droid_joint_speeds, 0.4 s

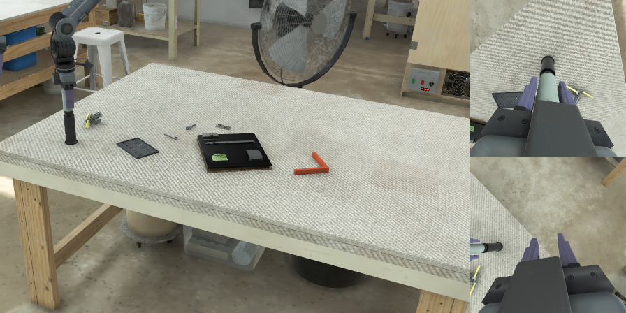R joints 44 61 -80 115 -30 -52 89, 472 -258 1063, 57 0 -82, 28 -94 19, 39. L joints 69 -5 -125 62 -52 -5 82, 424 -22 920, 0 0 -100, -99 -17 0, 42. Torso joints 679. Base. Camera 2355 -25 1663, -84 29 -45, 30 95 6

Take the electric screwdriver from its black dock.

[0.00, 0.00, 0.00, 0.00, 0.00, 0.00, 0.00, 0.58, 0.02, 0.01, 0.02, 0.04, -0.02, -0.01, 0.01, 1.00, 0.000, 0.000, 0.000, 0.000]
